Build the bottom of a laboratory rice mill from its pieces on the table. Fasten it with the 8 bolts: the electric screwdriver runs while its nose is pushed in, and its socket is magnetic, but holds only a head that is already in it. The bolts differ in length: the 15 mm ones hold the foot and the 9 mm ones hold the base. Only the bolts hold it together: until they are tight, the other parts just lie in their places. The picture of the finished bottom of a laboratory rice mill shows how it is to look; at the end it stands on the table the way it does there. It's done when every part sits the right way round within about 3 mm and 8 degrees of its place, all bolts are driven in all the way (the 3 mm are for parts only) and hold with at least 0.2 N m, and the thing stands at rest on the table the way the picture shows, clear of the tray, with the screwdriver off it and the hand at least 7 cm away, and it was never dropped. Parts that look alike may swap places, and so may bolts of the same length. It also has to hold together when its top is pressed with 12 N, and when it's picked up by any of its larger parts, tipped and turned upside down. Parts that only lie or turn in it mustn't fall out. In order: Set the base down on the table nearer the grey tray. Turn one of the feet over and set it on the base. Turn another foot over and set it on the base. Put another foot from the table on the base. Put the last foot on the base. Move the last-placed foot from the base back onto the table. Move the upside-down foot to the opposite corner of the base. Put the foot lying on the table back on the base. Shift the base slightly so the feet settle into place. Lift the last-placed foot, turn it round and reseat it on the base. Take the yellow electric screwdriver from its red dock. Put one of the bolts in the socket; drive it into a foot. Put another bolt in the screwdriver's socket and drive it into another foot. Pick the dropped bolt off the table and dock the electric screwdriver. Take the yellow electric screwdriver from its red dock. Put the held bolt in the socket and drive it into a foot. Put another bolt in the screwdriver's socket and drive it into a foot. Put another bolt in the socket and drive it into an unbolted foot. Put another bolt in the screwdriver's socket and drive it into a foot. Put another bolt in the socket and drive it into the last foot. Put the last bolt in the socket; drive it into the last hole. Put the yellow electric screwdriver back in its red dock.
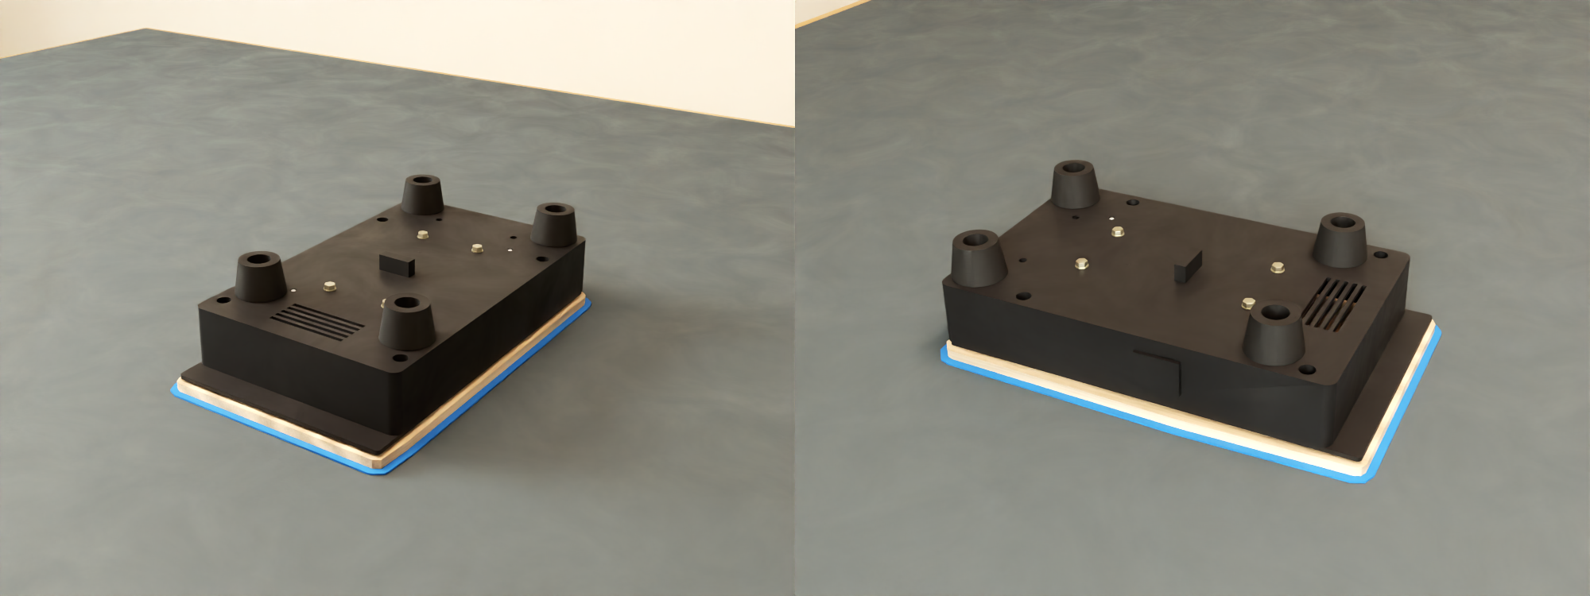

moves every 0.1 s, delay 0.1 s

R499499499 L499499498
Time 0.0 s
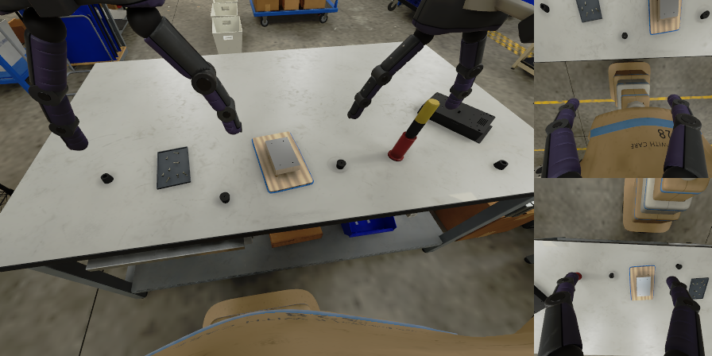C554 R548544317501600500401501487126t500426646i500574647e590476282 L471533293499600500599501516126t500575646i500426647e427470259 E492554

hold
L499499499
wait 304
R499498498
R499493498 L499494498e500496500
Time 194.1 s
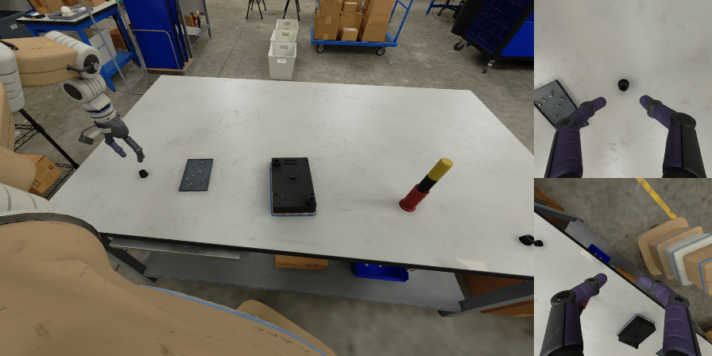C550 R606576270501600500414501449046t500468646i500531647e616494217 L390621378501600499406501533049t500533646i500467647e396532328 E530550

L500511499
L500515500501500500500e504513503
L500516500
L500515499
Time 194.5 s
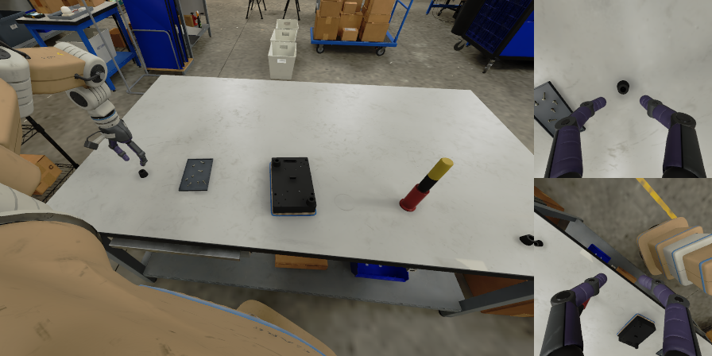C550 R606575270501600500414501449046t500468646i500531647e616493217 L389626378501600499406501533049t500533646i500467647e397534329 E530550

L500510498
L500507498
hold
L501499498
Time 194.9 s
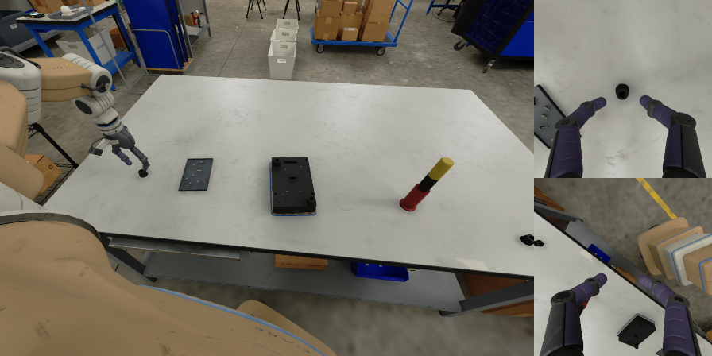C550 R606575270501600500414501449046t500468646i500531647e616494217 L389631378501600500406501533049t500533646i500467647e398538329 E530550

hold
hold
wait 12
L501501499
L501504499t500499500i500501500
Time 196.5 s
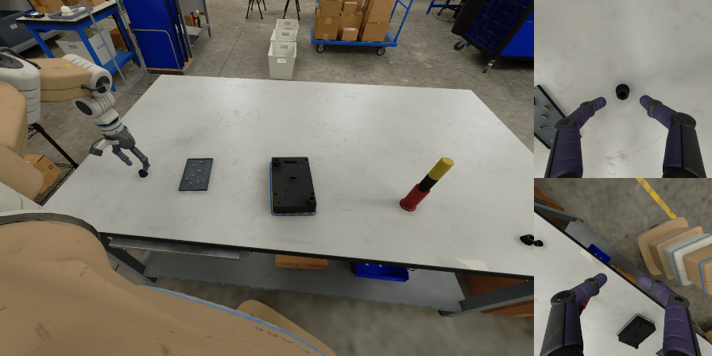C550 R606575270501600500414501449046t500468646i500531647e616494217 L389631378501600500406501533049t500533646i500467647e398538329 E530550

L501508498
L501510498i500502500
L501510498t500495499i500507499
L501509498t500492499i500511498
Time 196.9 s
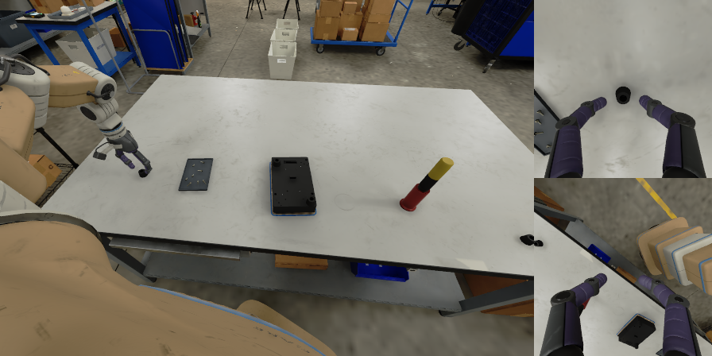C550 R606575270501600500414501449046t500468646i500531647e616494217 L390636378501600500406501533047t500532646i500468647e399540330 E530550

L501508498t500490498i500513497
L500506499t500502501i500498501
L500504499t500505501
L501502499
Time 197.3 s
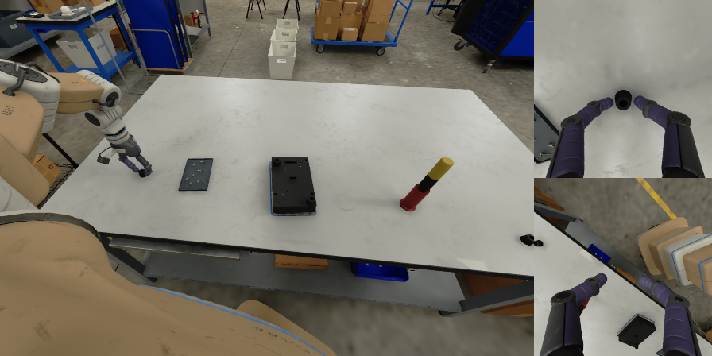C550 R606575270501600500414501449046t500468646i500531647e616494217 L389640378500600500406501533033t500526646i500476646e401543331 E530550

hold
hold
L500498498t500498500i500503500
Lt500495500i500506500
Lt500495500
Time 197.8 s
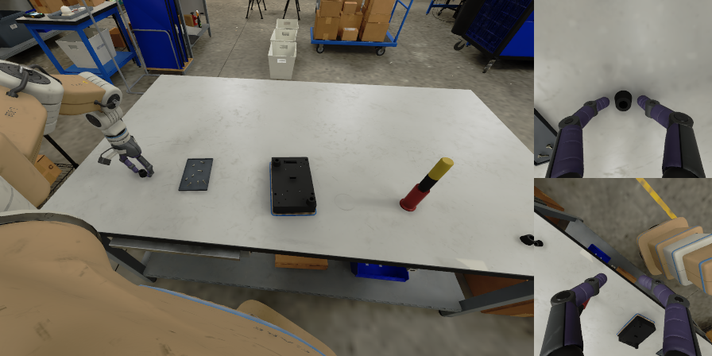C550 R606575270501600500414501449046t500468646i500531647e616494217 L390640378501600500406501533039t500528646i500473647e401543331 E530550

Lt500495500i500506500
Lt500495500i500506500
Lt500495500i500506500
Lt500495500i500506500
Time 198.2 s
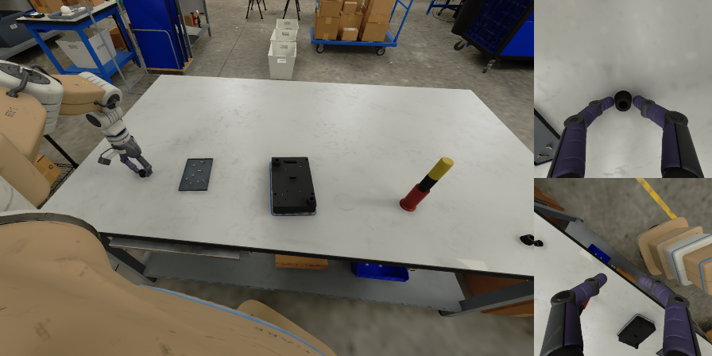C550 R606575270501600500414501449046t500468646i500531647e616494217 L390640378501600500406501533025t500522646i500480647e401543331 E530550

Lt500499500i500501500
Lt500497499i500506498
Lt500493497i500511495
Lt500491496i500514494
L501497498i500513495
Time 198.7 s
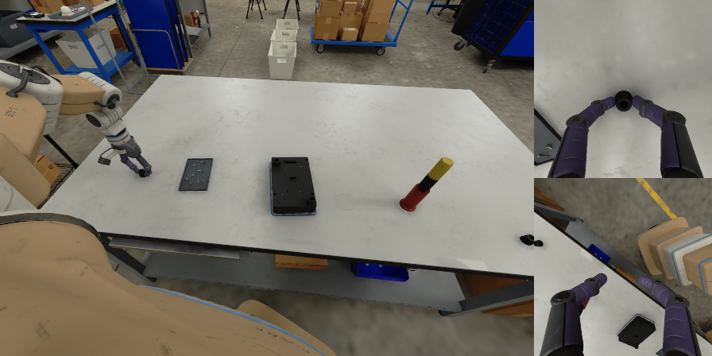C550 R606575270501600500414501449046t500468646i500531647e616494217 L389640378501600500406501533020t500520646i500483646e401543331 E530550

L501495498t500491497
L500492499
L500489498
L501485498
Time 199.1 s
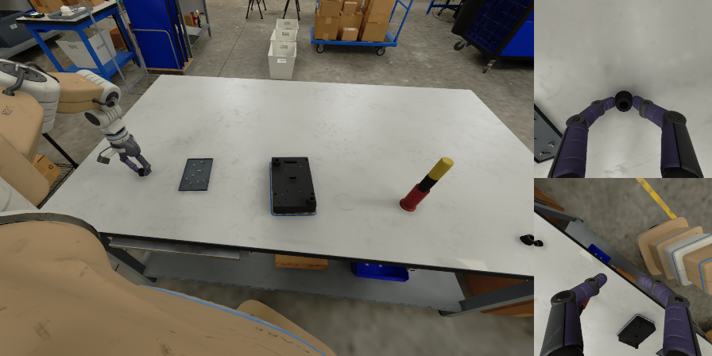C550 R606575270501600500414501449046t500468646i500531647e616494217 L389639378501600500406501533020t500520646i500483646e401543331 E530550

L501482498
L501485499
hold
hold
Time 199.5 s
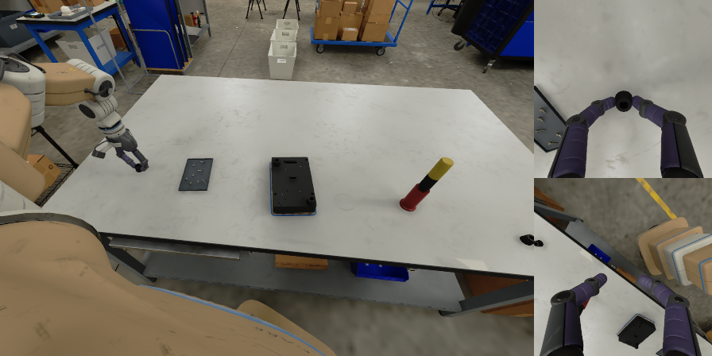C550 R606575270501600500414501449046t500468646i500531647e616494217 L390633378501600500406501533020t500520646i500483646e399539330 E530550

hold
hold
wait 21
L501495498
L500491498
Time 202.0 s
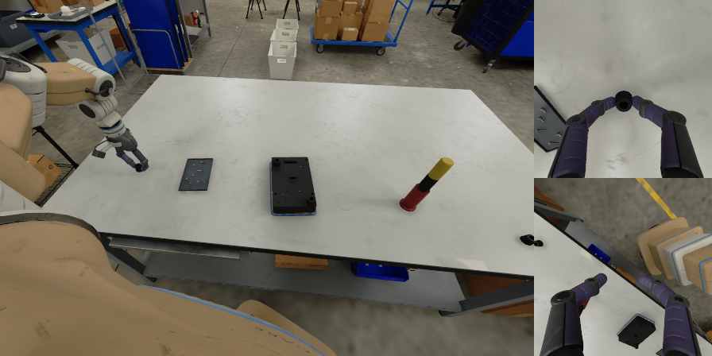C550 R606575270501600500414501449046t500468646i500531647e616494217 L390633378501600500406501533020t500520646i500483646e399539330 E530550

L501484498
L502477498500500499500
L507473496501501497500
L514473493501503495500
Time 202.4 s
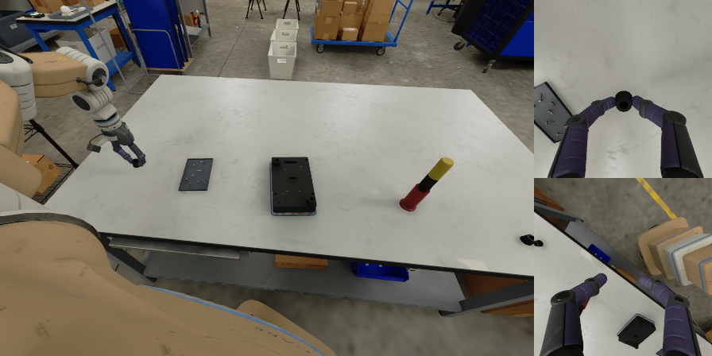C550 R606575270501600500414501449046t500468646i500531647e616494217 L390626378502600500406502533020t500520646i500483646e397536329 E530550

L523474489501505491500
L531476485502507487500
L537476483502508484500
L540476483501509484500
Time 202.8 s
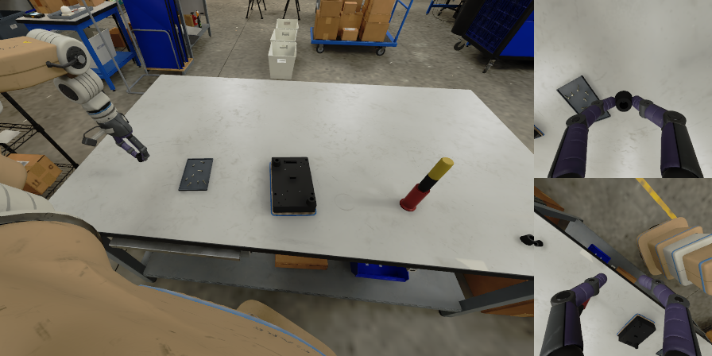C550 R606575270501600500414501449046t500468646i500531647e616494217 L401616374517599502410514542020t500520646i500483646e389533322 E530550

L542476482500510483500
L542477482500510483500
L540477482499510482500
L539478482499510482500
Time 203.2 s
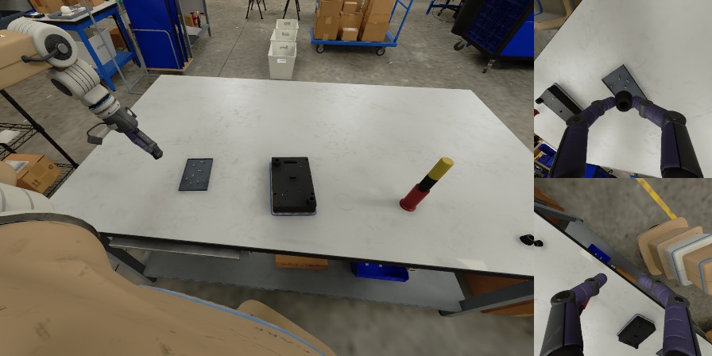C550 R606575270501600500414501449046t500468646i500531647e616494217 L419606367539592500423533554020t500520646i500483646e383534316 E530550

L539478482498510483500
L540477482498511483500
L541477482497511482500
L541478482497511482500
